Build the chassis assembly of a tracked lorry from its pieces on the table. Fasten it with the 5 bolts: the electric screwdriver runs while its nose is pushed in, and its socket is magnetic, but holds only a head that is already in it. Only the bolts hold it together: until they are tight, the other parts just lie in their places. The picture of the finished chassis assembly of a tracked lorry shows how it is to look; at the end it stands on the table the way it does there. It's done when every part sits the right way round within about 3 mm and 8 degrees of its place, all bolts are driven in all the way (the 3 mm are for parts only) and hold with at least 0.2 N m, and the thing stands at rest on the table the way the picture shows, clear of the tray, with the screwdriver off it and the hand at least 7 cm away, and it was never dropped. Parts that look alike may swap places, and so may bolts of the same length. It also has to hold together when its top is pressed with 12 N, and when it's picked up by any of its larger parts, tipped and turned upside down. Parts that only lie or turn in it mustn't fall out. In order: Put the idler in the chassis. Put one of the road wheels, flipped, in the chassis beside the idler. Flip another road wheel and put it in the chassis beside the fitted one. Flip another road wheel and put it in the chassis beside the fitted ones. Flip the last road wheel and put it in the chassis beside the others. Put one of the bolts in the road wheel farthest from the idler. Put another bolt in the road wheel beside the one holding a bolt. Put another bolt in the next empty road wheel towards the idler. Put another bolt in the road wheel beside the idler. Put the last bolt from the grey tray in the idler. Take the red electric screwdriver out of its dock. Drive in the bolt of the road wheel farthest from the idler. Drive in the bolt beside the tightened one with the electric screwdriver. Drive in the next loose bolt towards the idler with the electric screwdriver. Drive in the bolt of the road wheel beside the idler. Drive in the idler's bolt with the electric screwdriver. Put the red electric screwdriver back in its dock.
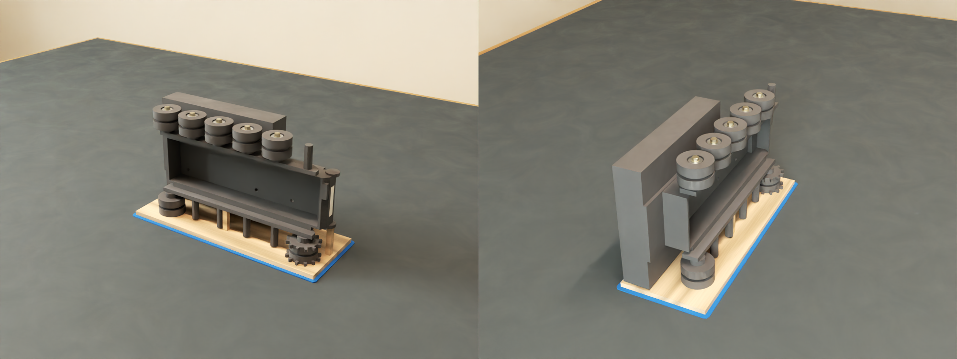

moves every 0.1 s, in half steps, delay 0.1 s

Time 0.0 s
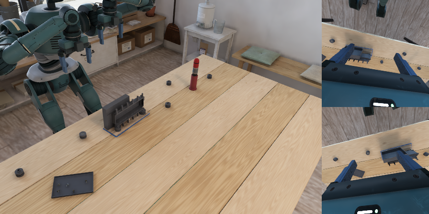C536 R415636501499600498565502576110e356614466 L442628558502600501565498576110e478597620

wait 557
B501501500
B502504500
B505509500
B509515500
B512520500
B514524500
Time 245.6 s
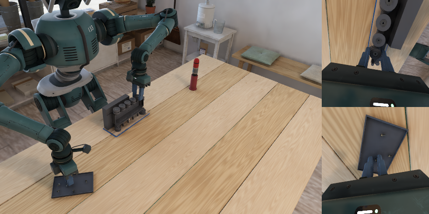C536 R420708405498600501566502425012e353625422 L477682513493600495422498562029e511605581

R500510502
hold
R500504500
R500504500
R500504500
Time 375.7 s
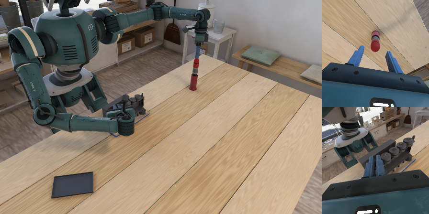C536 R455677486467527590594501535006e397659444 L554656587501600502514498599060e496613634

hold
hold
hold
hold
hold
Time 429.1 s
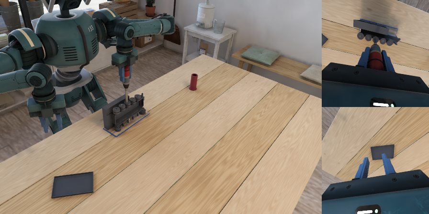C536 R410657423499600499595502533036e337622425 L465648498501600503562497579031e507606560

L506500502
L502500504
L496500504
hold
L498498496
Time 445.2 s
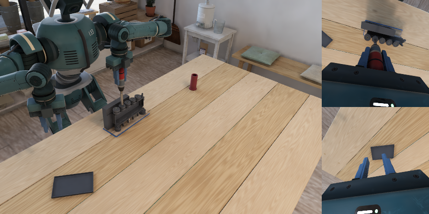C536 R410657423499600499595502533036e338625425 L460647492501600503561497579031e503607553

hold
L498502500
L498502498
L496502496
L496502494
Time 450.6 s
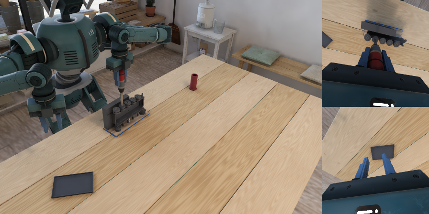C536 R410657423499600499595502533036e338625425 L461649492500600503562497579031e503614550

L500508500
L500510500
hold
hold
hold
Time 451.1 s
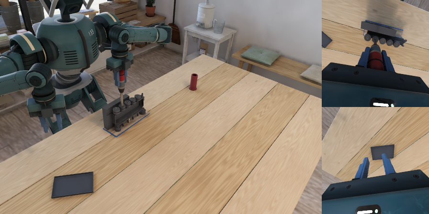C536 R410657423499600499595502533036e338625425 L461649492500600503562497579031e503614550

L500510500
hold
hold
hold
hold
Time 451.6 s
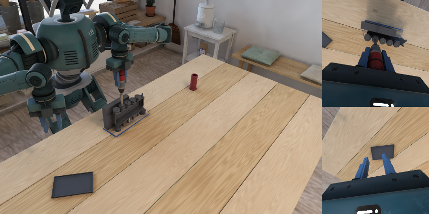C536 R410657423499600499595502533036e338625425 L461649492500600503562497579031e503615550

L500510500
hold
hold
hold
L500510500
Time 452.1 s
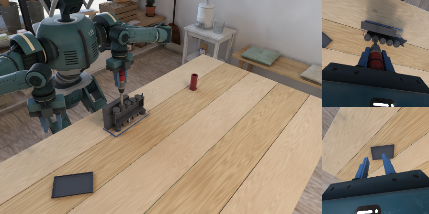C536 R410657423499600499595502533036e338625425 L461650492500600503562497579031e503615550

hold
hold
L500510500
hold
hold
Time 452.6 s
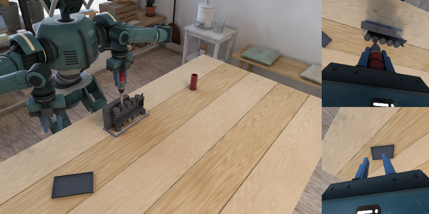C536 R410657423499600499595502533036e338625425 L461650492500600503561497579031e504615550

hold
hold
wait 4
Le499536490
hold
hold
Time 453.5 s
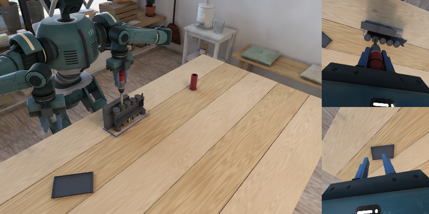C536 R410657423499600499595502533036e338625425 L460650492500600503562497579031e503619549

hold
hold
hold
hold
hold
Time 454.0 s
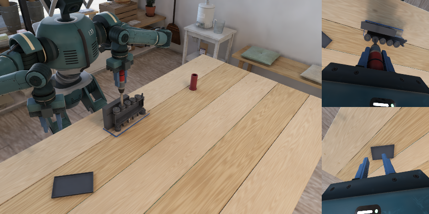C536 R410657423499600499595502533036e338625425 L461650492500600503562498579031e503619549

hold
hold
L500508500
L500494500e498484502
L498478498e496460504
L494466496e492448502
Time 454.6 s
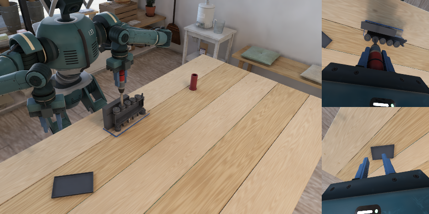C536 R410657423499600499595502533036e338626425 L461649492500600503562497579031e503615550

L487456491e488440497
L485472481e483448489
L484490471500500500500e481460485
L484500471
L484500475
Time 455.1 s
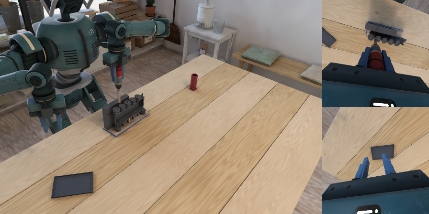C536 R410657423498600499595502533036e338625425 L457643487500600504562497579031e499604546

L489500485
hold
hold
hold
hold
hold
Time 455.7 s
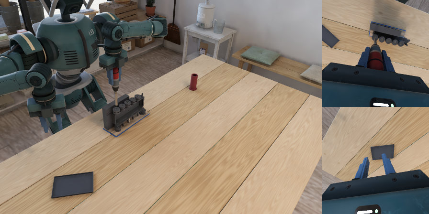C536 R410657423499600499595502533036e338625425 L456643484500600504562497579031e498604545

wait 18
L500500500
L498506502
L498512504
L498514504
L498514502
L500514500
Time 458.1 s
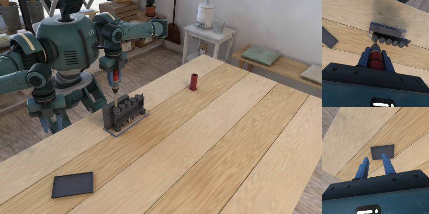C536 R410657423499600499595502533036e338625425 L455646485500600504562497579031e498606545

L500514500
L500510500
hold
L502504504
L504502506
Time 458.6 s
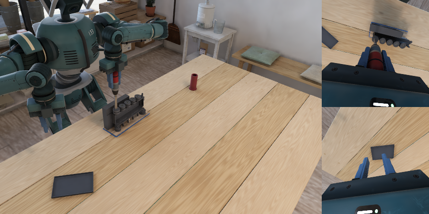C536 R410657423499600499595502533036e338625425 L455648485500600503562498579031e499607545

hold
hold
L500504502
L498502498
L498502496
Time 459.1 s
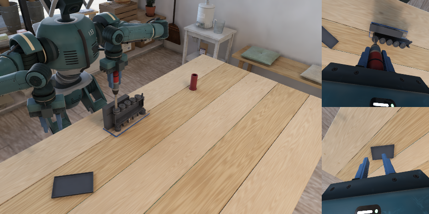C536 R410657423499600499595502533036e338625425 L455647485499600503562498579031e499607545

L498502496
hold
L498502498
hold
hold
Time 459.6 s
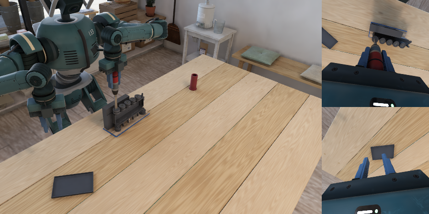C536 R410657423499600499595502533036e338625425 L455647485501600504562496579031e498606544

hold
hold
Le503534490
hold
hold
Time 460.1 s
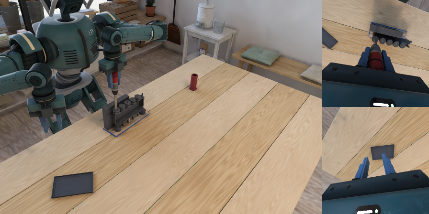C536 R411657423499600499595502533036e338624425 L455647484500600504562496579031e498610543

hold
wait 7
L500506500
L502510502
L502510502
L502510502
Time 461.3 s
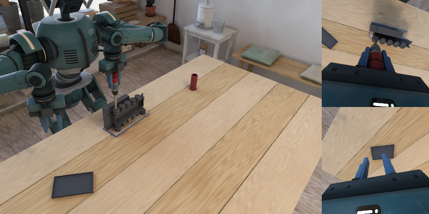C536 R410657423499600499595502533036e338624425 L455648485500600504562497579031e499611543

L502510502
hold
hold
hold
L502510500
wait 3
L502510502
hold
hold
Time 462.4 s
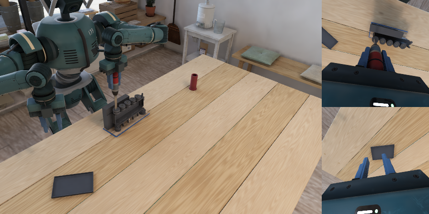C536 R410657423499600499595502533036e338624425 L455648485500600503562498579031e499611543

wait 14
L502512500
hold
hold
hold
hold
hold
Le500532492
hold
hold
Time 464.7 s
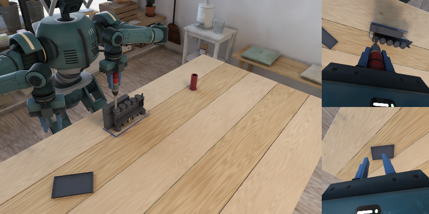C536 R410657423499600499595502533036e338625425 L455648485500600503562497579031e499615542

L502506502
L500492502e498480504
L502478502e496458508
L504472500e495450510
L506470498e495454510
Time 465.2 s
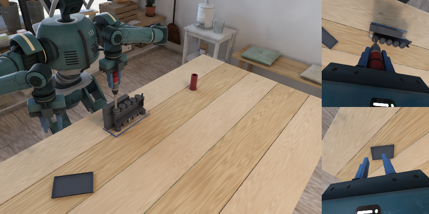C536 R411657423499600499595502533036e338625425 L455646485500600504562497579031e498608544

L504482498
hold
hold
hold
hold
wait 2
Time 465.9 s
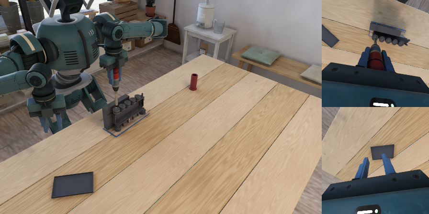C536 R410657423499600499595502533036e338625425 L456643484500600504562497579031e498605544

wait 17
L498502502
L496506504
L494510504
L494510504
L496510504
L498512502
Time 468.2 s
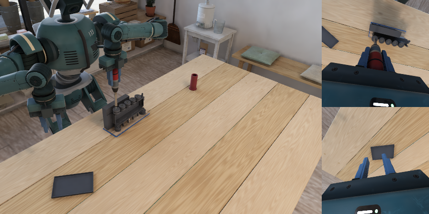C536 R410657423499600499595502533036e338625425 L455645485500600504562497579031e498606545

L500512500
L502508498
L502504498
L502502500
hold
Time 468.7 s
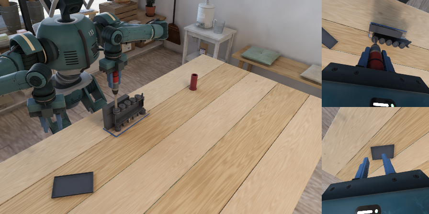C536 R410657423499600499595502533036e338625425 L455648485500600504562497579031e499608545

L500502500
L496502498
L498500496
L500500496
L504500498
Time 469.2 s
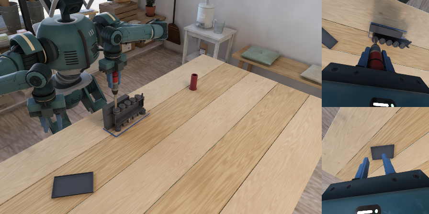C536 R410657423499600499595502533036e338625425 L455648485500600504562497579031e498608544

L504500502
hold
L498498502
hold
L498500500
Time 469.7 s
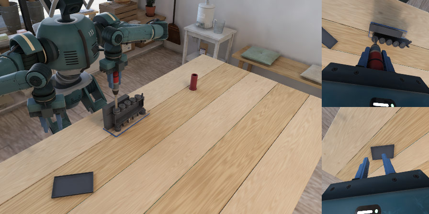C536 R410657423499600499595502533036e338625425 L455648485500600504562497579031e499608545

hold
hold
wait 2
Le501534488
hold
L502500502
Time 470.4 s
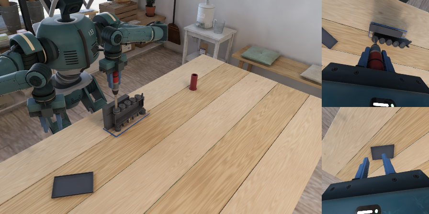C536 R411657423499600499595502533036e338625425 L455648485500600504562497579031e499612543

L502502504
L502502504
hold
L500502500
L498502496
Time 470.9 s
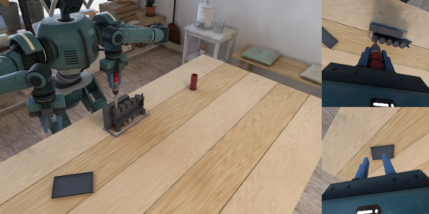C536 R410657423499600499595502533036e338625425 L455648485500600503562498579031e499612544

L496502494
L494502494
hold
L498500498
hold
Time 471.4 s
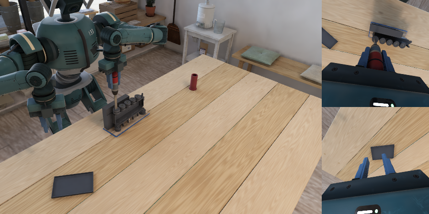C536 R410657423499600499595502533036e338625425 L455648485501600504562496579031e498612542

hold
L498500498
hold
Le500512498
hold
hold
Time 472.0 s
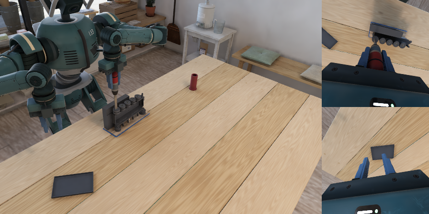C536 R410657423499600499595502533036e338625425 L455648484501600504562496579031e498613542

hold
hold
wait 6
L498502500
L500508500
L502510502
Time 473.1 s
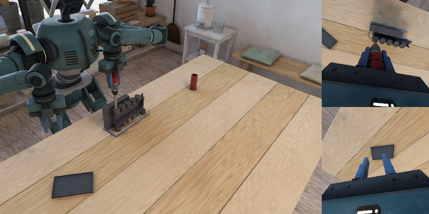C536 R410657423499600499595502533036e338625425 L455648485501600504562496579031e498613542

L502510502
L502510502
hold
L500510502
hold
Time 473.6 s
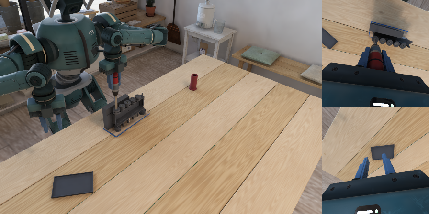C536 R410657423499600499595502533036e338625425 L455649485501600503562497579031e499614542

L500510502
hold
L500510502
L500510500
hold
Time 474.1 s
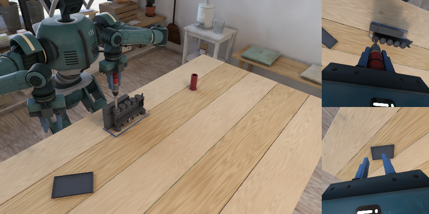C536 R410657423499600499595502533036e338625425 L455649485501600503562497579031e499614543

L500512502
hold
L500510502
hold
hold
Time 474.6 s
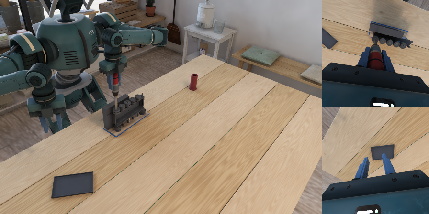C536 R410657423499600499595502533036e338625425 L455649485501600503562497579031e499614543

L500510500
L500512502
hold
hold
hold
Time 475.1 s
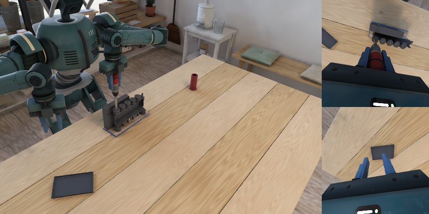C536 R410657423499600499595502533036e338625425 L455649485501600503562497579031e499614543

hold
hold
hold
L500512500
hold
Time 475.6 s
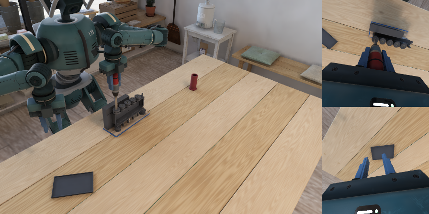C536 R410657423499600499595502533036e338625425 L455650485501600503562497579031e499614543

hold
L500510502
hold
hold
hold
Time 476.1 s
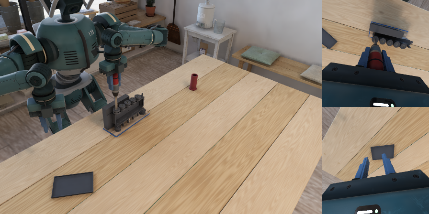C536 R410657423499600499595502533036e338625425 L455650485501600503562497579031e499614543

hold
hold
Le502522496
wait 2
R500502500
hold
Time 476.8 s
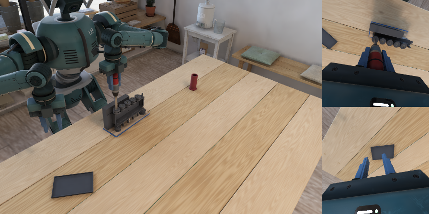C536 R410657423499600499595502533036e338624425 L455650485501600503562497579031e499616542

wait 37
L500508500
L500492500e498484504
L500474502e499458510
L515458517500498500500e508440530
L532442538500496500500e515428555
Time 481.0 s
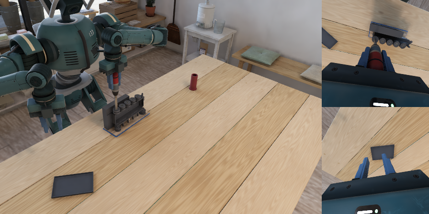C536 R411657423499600499595502532036e338625425 L455647485500600504562497579031e499609544

L554464559500492500500e529446580
L566488570500488500500e534462598
L575498578500488500500
L577500577500490500500e532504602
L579498575502490500500
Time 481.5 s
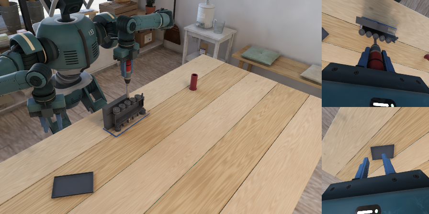C536 R410657423499600499595502533036e338625425 L471641502500600503555498584031e507601569

L579496575502488500500
L577498575500488500500
L577500575500488500500e506518594
L575502572502490500500
L574504570502488498500
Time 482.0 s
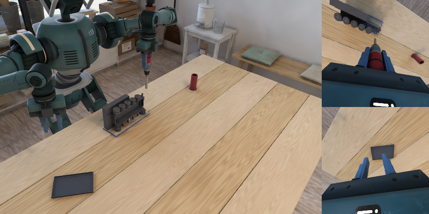C536 R410657423499600499595502533036e338625425 L491641522499600503546498589031e510607594

L573508572500488498500
L571510576500488500500
L571510578500490500500
L575508578500490500500e478518569
L575504576502488500500
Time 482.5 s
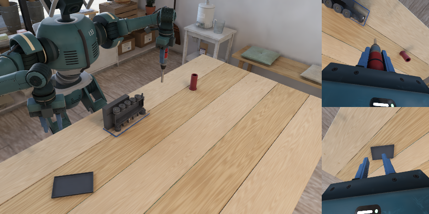C536 R410657423499600499595502533036e338625425 L510643541499600503537498593031e506613614

L573500576502488498500
L573502576500490498500
L575504576500490500500
L577504577500488500500
L577504577502488500500e484504529
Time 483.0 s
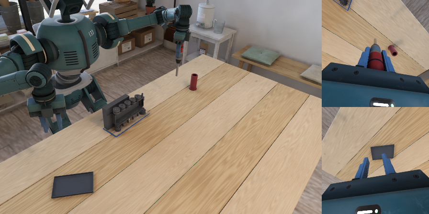C536 R410657423499600499595502533036e338626425 L530645562498600503527498596031e501618626

L573504578500488498500
L571504574500490498500
L571510572500490500500
L566520564502490500500
L547542545502492498500
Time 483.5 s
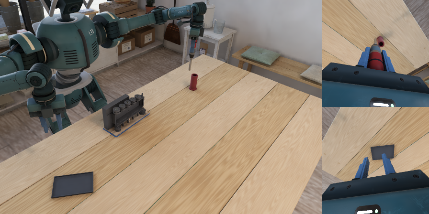C536 R410657423499600499595502533036e338625425 L549647582497600502518498598031e499619630

L527560522500496498500
L514570507
L506570502
L500570500
L498568498
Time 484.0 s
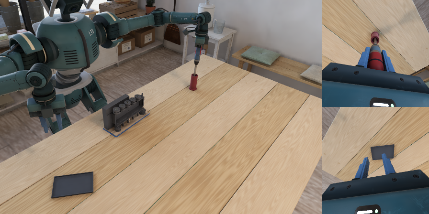C536 R411657423499600499595502533036e338625425 L554664587498600503515498599031e497622633

L498558498
L498544498
L500524500
hold
L500498500
